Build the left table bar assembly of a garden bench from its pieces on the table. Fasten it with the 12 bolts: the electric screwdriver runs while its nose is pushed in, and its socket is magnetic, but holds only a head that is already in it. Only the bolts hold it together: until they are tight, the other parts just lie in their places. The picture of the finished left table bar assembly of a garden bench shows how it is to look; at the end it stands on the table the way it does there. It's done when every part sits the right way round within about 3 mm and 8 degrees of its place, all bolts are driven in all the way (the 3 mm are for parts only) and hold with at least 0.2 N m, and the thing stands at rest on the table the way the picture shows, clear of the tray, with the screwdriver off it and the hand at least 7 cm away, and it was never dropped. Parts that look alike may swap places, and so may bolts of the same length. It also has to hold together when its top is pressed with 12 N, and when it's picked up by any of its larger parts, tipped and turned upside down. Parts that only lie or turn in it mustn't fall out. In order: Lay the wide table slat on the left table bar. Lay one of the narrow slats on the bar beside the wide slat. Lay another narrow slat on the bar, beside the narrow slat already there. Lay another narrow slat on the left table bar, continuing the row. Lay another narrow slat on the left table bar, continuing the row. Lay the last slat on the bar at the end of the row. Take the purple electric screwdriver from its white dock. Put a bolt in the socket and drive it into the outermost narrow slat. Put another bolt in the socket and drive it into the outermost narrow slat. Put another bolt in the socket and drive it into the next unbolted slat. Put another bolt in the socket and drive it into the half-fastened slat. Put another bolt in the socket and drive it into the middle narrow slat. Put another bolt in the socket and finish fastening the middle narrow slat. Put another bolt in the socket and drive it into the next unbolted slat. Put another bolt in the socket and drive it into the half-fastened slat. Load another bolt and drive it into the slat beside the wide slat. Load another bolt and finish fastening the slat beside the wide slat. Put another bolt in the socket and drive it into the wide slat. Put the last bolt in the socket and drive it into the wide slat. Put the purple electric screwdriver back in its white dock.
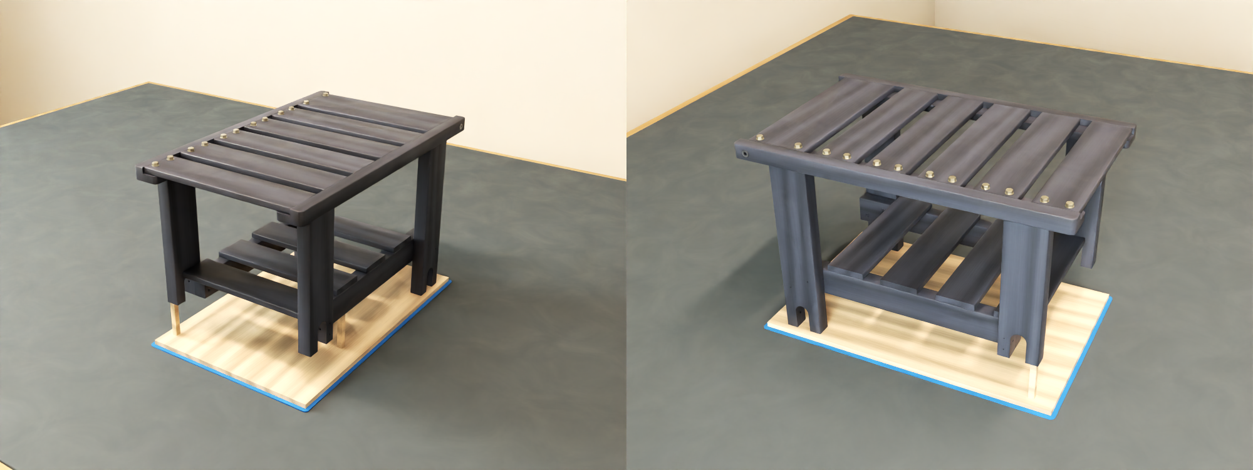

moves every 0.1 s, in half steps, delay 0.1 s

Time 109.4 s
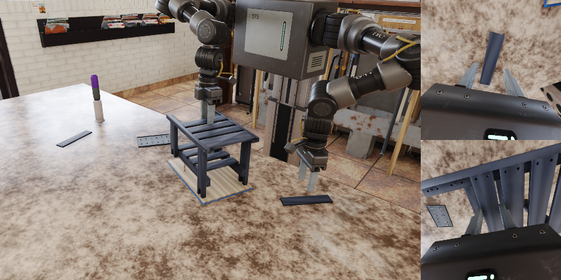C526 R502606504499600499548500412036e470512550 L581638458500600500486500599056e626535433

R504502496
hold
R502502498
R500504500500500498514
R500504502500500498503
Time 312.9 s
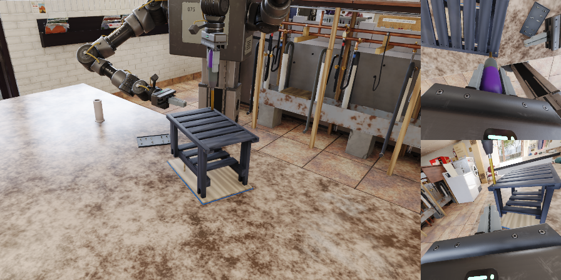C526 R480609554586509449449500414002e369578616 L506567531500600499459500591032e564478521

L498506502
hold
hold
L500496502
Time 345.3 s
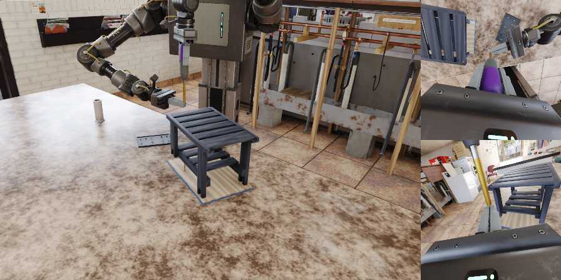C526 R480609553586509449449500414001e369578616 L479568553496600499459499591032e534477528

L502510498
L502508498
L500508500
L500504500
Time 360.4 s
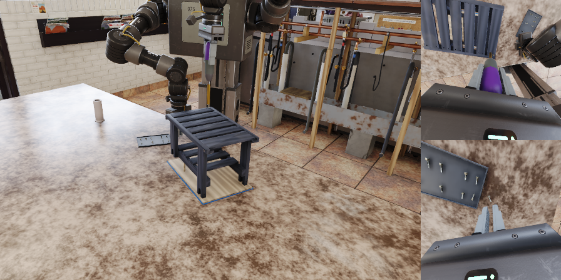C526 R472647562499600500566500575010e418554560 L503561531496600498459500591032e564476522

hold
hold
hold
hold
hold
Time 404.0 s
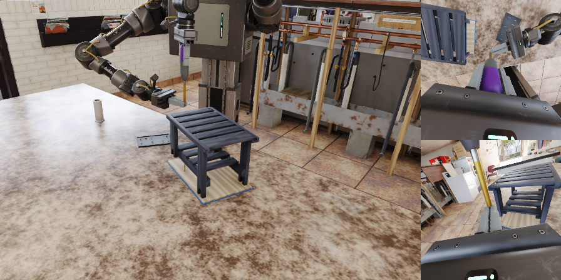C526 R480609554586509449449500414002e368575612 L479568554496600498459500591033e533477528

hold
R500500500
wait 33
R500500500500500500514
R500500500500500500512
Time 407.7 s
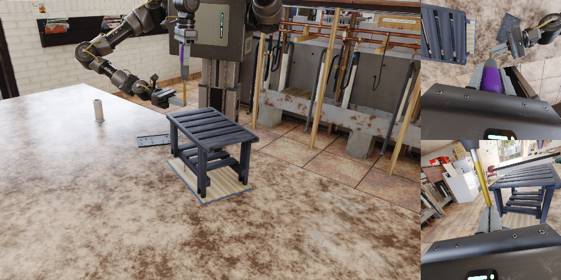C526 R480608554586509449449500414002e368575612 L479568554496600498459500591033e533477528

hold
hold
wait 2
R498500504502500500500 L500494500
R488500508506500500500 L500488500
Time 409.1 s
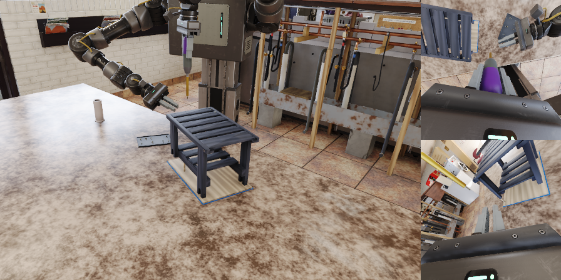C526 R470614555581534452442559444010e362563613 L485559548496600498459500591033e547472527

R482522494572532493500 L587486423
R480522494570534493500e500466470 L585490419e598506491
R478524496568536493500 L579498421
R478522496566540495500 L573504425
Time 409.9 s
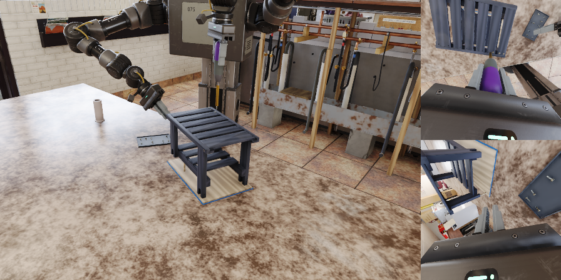C526 R462624553563567462448573543010e364552601 L512561521496600498459500591033e575478522

R480522496556552501500 L498506500
R480522496556556503500
R482522496554558503500 L500502500
R484520496550562504500
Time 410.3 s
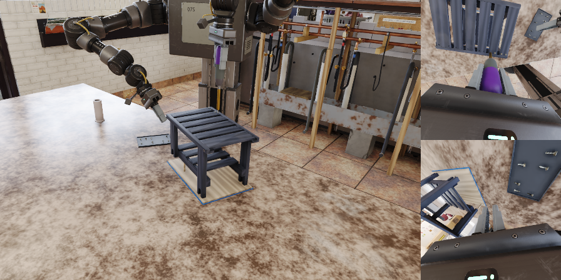C526 R458628552551580470472549582010e368547592 L512562521496600498459500591033e575479521

R482522496548564506500 L500502502
R482522498546564508500e543476446 L498500502
R482522498542564510500
R482522498538566510500 L500500500
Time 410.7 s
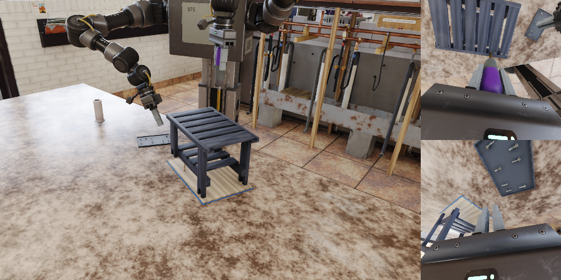C526 R455632552539589477505522597010e373544585 L512563521496600498459500591033e575479521

R482524496536570512500 L500502500
R482524498534570514500 L500504500
R482526498530570516500e550496458 L500504500
R480528500528572518500 L500504500
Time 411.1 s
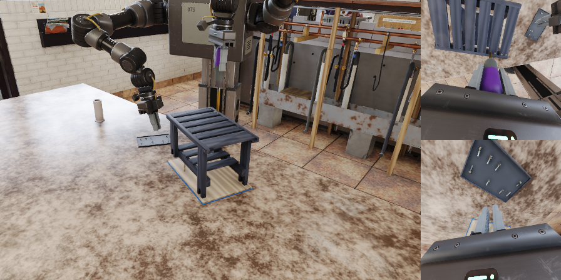C526 R450637551521597488554499584010e384542574 L512564520496600498459500591033e574480520

R482532500524570518500 L500502500
R486534502520568520500 L500502502
R488532502514558518500
R494528502510540512500
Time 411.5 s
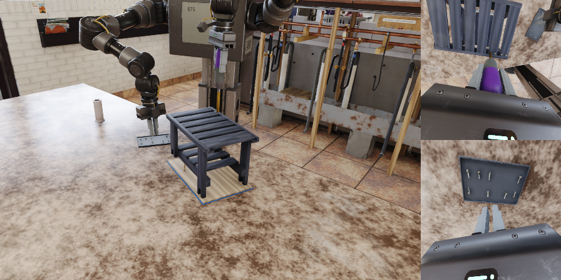C526 R447644551504600497587497550010e394546568 L512565520496600498459500591033e574480520

R496520500504522508500
R500510500502510504500
hold
hold
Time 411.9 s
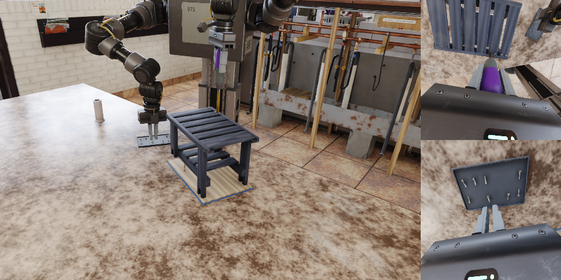C526 R447647551500600501593500537010e397548567 L512565521496600498459500591033e574480520

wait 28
R498502502500502500500 L500498500
R496510504500508500500 L500502500
R494518506500514500500 L500508500
R494522508500518500500e496514506 L500510500
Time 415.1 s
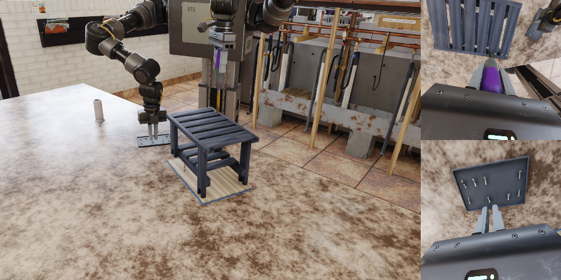C526 R446648551500600501594500534010e396550568 L512565520496600498459500591033e574480520

R494522508500516500500 L500512500
R496518504 L500512500
R498514500 L500512500
R500510498
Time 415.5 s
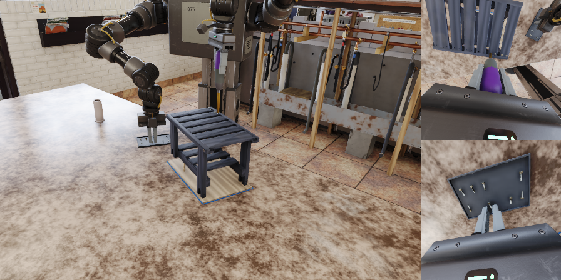C526 R445652553500600501597500526010e396552569 L512566521496600498459500591033e574481520

R500508498
R500506498
R500504500
R502504500
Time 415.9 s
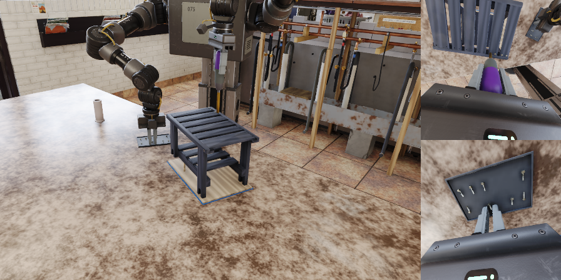C526 R445654552500600501597500526010e396553569 L512566521496600498459501591033e574481520

R502504500500500500490
L500510500
hold
hold
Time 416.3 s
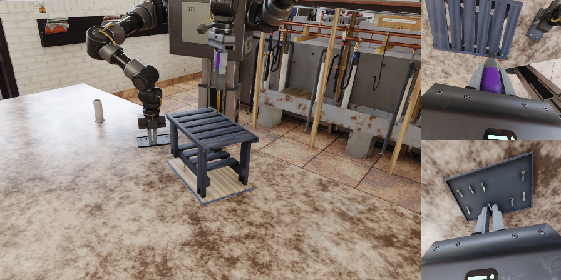C526 R446654553500600500597500526002e396553569 L512567521496600498459501591033e574481519

hold
hold
L500510498
hold
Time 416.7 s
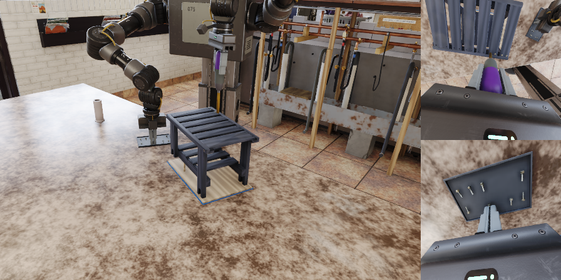C526 R446654553500600500597500526002e396553569 L512567521496600498459501591033e574481519

R498500498500498500500 L500510498
R498492498498494498500
R500480498496482494500
R508468500492462488500 L500510500
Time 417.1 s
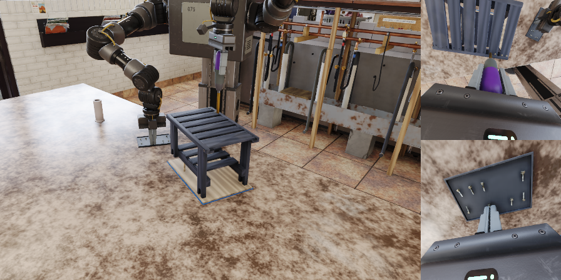C526 R445653552500600499596500529002e395552570 L512567521496600498459500591033e574481519

R514462500486442482500e458468518
R516462500480432480500
R518462500476428482500
R518466500474426484500
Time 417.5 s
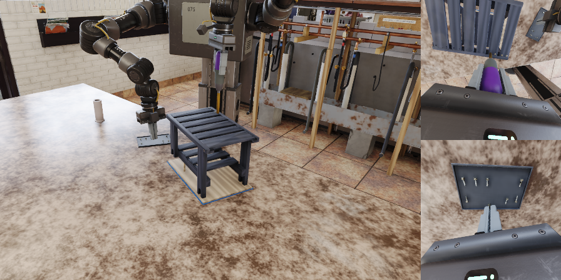C526 R448647553511599493581495558002e388548573 L512567521496600498459501591033e574481519

R520468502472428484500 L500510500
R520470502468428486500e452494540
R520472504464428488500 L502510500
R520474502460430490500
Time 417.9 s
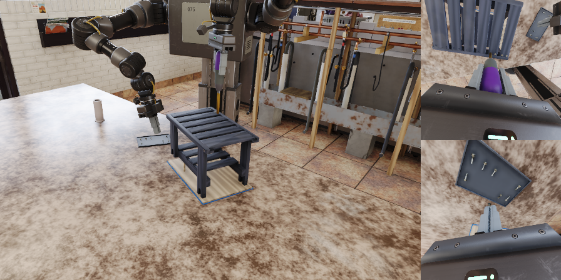C526 R451640553527595484543503590002e379546580 L512567521496600498459501591033e574481519

R520474502458432490500
R520474502456434492500e462508546 L500512500
R518474504454436494500
R518474504450438496500
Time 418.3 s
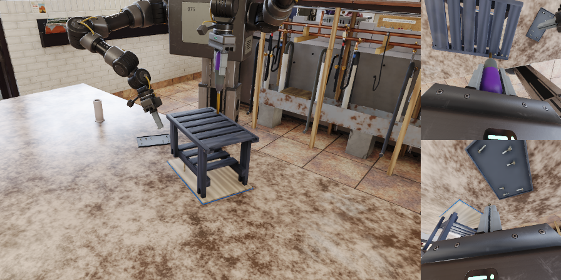C526 R456634554545586474494532595002e370547590 L512567521496600498459501591033e574481519

R518474502446438497500
R520474502444442499500
R520474502442444499500 L500512498
R520474504440448501500e480522540
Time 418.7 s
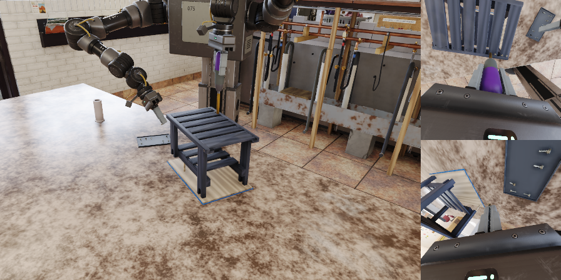C526 R460629555558574466460562567002e365552600 L512567521496600498459501591033e573481519

R520472504438450503500
R520472502436452503500
R520472502434454505500
R520474502432458505500
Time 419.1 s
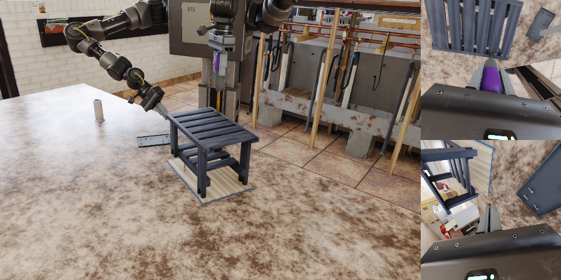C526 R464623555569559459443580519002e362556607 L512568521496600498459500591033e574482519

R520474502432462507500
R520472502430464507500e498524522
R522472500426466509500 Le498500500
R524472500424470509500
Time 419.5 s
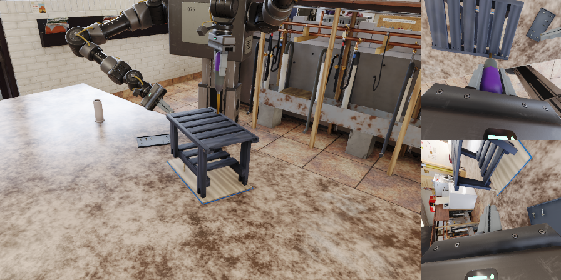C526 R468617556578543454440573466002e362561611 L512568521496600498458500591033e574482519

R524472500424474509500
R526472500424478511500
R530472496426482511500
R536476492426486511500e522536492
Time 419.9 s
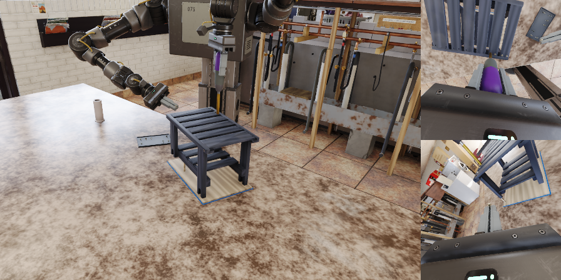C526 R473612556583524451445539426002e364568614 L512568521496600498459500591033e573481519

R536480490434488509500
R530490490450494508500
R520494490470498504500
R510500494488500502500
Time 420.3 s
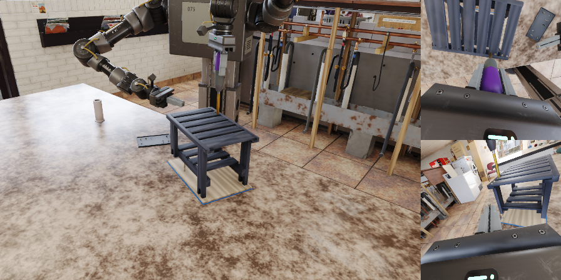C526 R479609554586510449449503414002e368574611 L512568521496600498459500591033e573481519

hold
hold
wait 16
L500506500
L500498500
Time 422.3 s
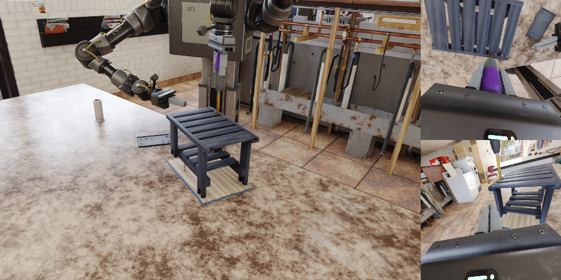C526 R480608554586509449449500414002e368574611 L512568521496600498459500591033e573481519

L500488500
L500478500
L496470502
L492464508
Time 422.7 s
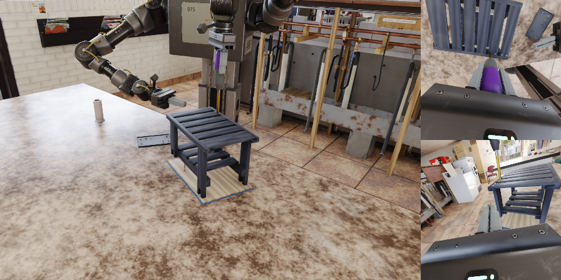C526 R480609553586509449449500414002e368574611 L511564520496600498459500591033e574479521

L476468528
L452474550
L429480569
L419488577e412476515
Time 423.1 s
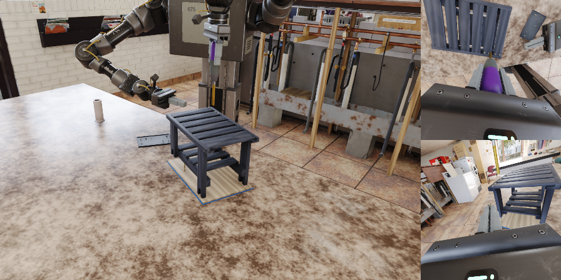C526 R480608554586509449449500414002e368574611 L504559529496600498459500591033e566475523

R498500500 L415496583
L417500583
L421506579
L425514575
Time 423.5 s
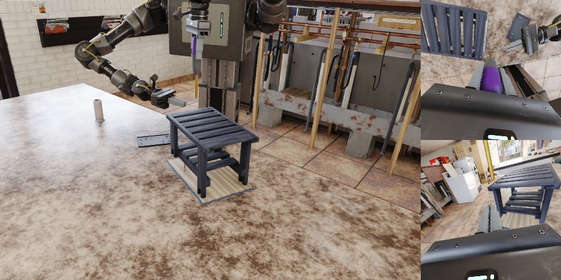C526 R480608554586509449449500414002e368574611 L487559545496600498459500591033e547472527

L439522559e420506519
L462524540
L484522518
L500514504
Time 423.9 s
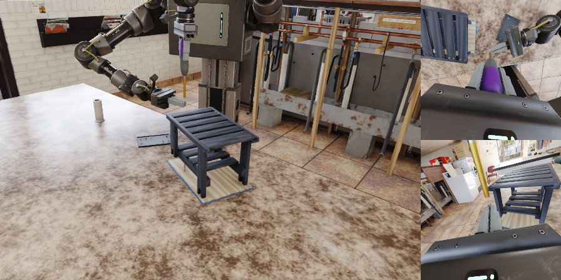C526 R480608554586509449449500414002e368574611 L478564554496600498459500591033e535474529

L504508498
L502502500
L498502502
L498502502
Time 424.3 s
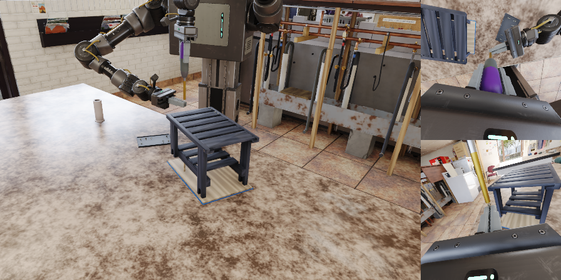C526 R480609553586509449449500414002e368574611 L479565554496600498459500591033e534475529

L500502500
L502502500
L502502500
L502502500
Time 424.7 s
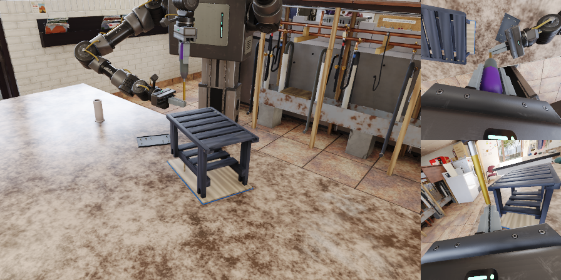C526 R480609553586509449449500414002e368574611 L479566554496600498459500591033e534476529

L500502500
L500504502
L500506502
L502510500
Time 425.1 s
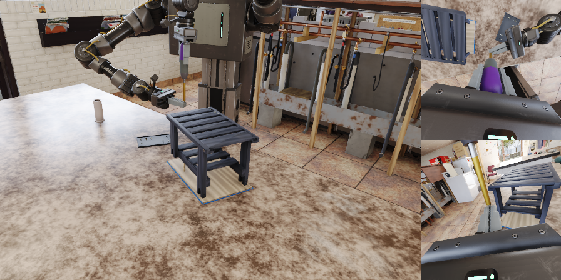C526 R480609554586509449449500414002e368574611 L479567554496600498459500591033e533476528

L502510500
L502512500
hold
L500508500
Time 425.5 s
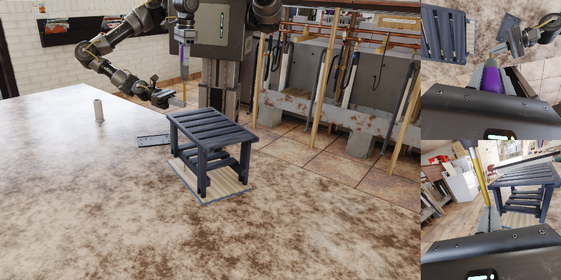C526 R480609554586510449449500414002e368574611 L479568554496600498459500591033e533477528

hold
L502502500
L502496500
L500494500
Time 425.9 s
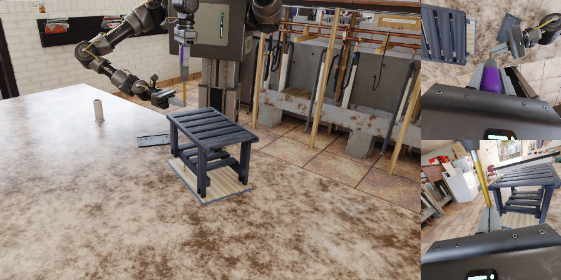C526 R480609554586509449449500414001e368574611 L479568554496600498459500591033e533477528

L500496502
hold
L500498502
hold
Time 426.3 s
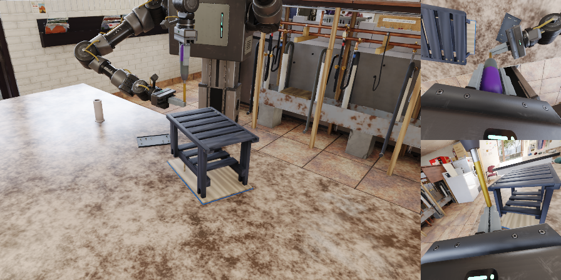C526 R480608554586509449449500414001e368574611 L479568554496600498459501591033e533476528

hold
hold
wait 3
L500498500502500500500
hold
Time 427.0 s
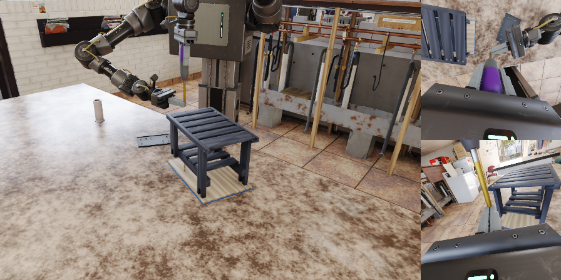C526 R480608554586509449449500414001e368574611 L479568554496600498459500591033e533477528

hold
hold
hold
hold
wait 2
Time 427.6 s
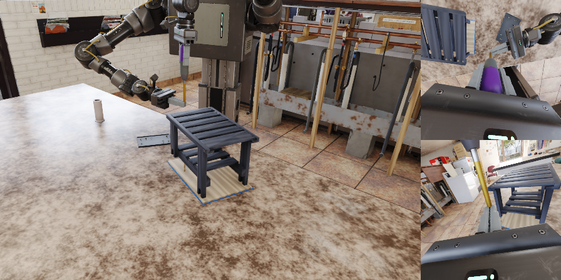C526 R480609554586509449449500414001e368574611 L479568554496600498459500591033e533477528

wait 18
R500500500500500500515
R500500500500500500512
hold
hold
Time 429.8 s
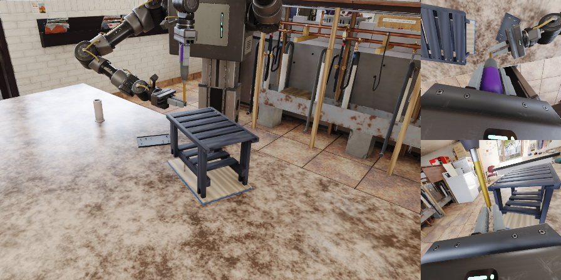C526 R480609553586509449449500414016e368574611 L479568554496600499459500591033e534477528

R498500502 L500496502
R490500508506500500500 L500490502
R478502514518502498500 L500484500
R468508514538504494500 L500476500
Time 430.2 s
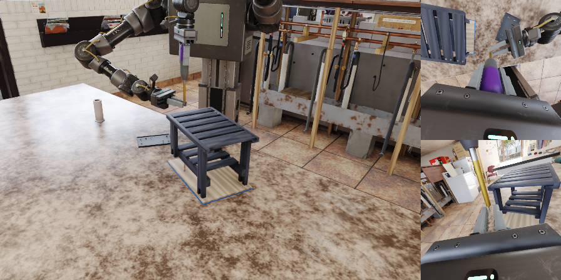C526 R479609554586510449449503414013e367572612 L479567554496600499459500591033e534476528

R464516510558508491496e474464512 L502472500
R464520508572512489500 L508470496
R466522506576518489500 L518474482
R470522504576522489500e484460498 L538478460
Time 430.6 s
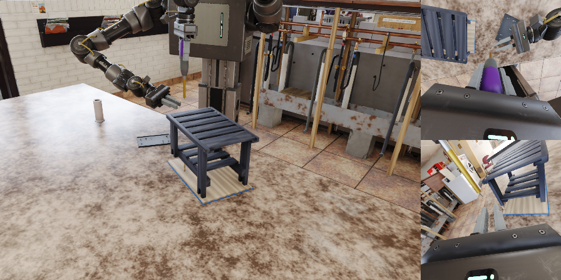C526 R471612556584524451445539426009e362565615 L480562553496600499459500591033e538473529

R474522502574524489500 L557482441
R474522500576528491500 L571486429e588494483
R476524500574530491500 L575490425
R474520500572534493500 L575490425
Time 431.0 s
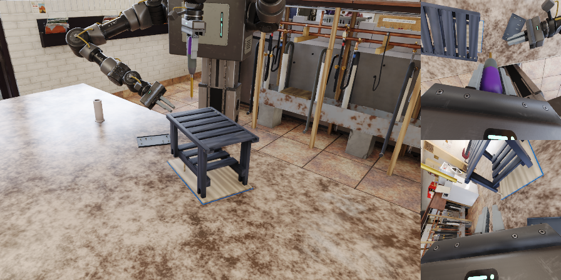C526 R466616557578542454440572466009e360558613 L490559541496600499459499591033e553472525

R472522502570538493500 L575488425
R472520502570540493500e500462472 L573490425
R474522502568542495500 L573494425e576504503
R476520500566546497500 L571506427e566496509
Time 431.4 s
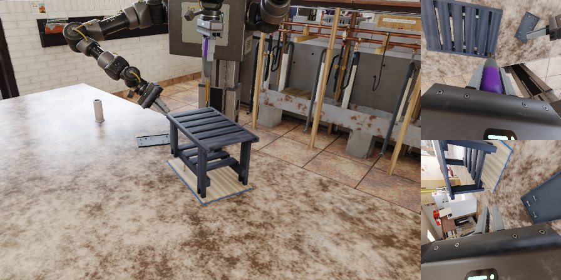C526 R460621557570559459443580519009e360552608 L505558526496600499459499591033e570474523

R476520500564550497500 L563514437
R474520502562554499500 L540522458
R474522502558556499500 L516520480
R474522502556556501500 L502514494
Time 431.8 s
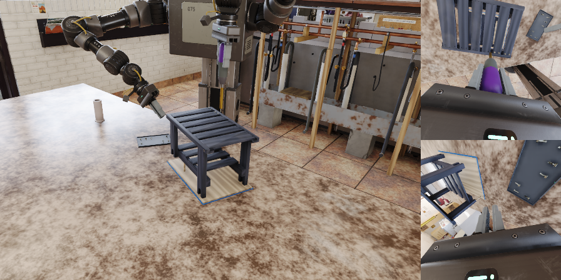C526 R456625557558574466460563567009e362546602 L515561515496600499459499591033e578476523

R474522502554560503500e524468452 L498506500
R474520500552562504500
R476520502548564504500 L502500500
R476522502546566506500 L502502500
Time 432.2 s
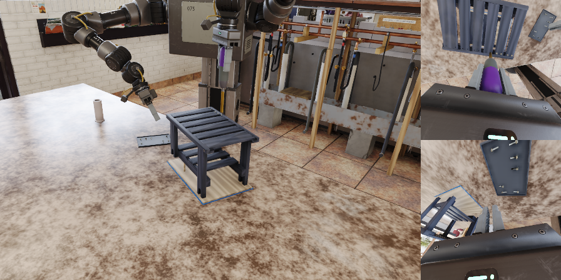C526 R450629557545585473494533594009e366541593 L515563514496600498459500591033e577477522

R474522502544568508500e536478450 Le498498506
R474522502542568510500 L498500502
R474524502538570512500
R476524500534572512500 L500500500
